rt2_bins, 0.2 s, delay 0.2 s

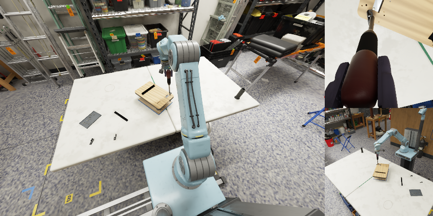R 657 -105 294, -4 -8 -100, 45 89 -9, 34. Base. Camera 11 159 773, 59 -21 -78, -34 -94 0

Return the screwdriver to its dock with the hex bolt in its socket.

0 128 128 129 128 128 128 166 128 128 128
